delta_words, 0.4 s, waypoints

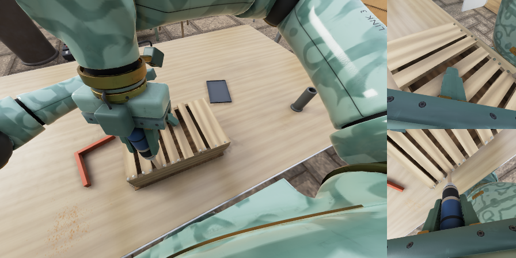R -94 240 118, -2 98 -20, 100 0 -10, 32. L -63 364 265, 74 57 -36, -44 0 -90, 0. Base. Head -24 57. Camera 460, 0 84 55, 100 0 0

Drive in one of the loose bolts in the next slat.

R down 5 away 1 tipaway 0 close 10 L left 1 down 5 away 1 tipleft 1 open 1 B500500500 E500500
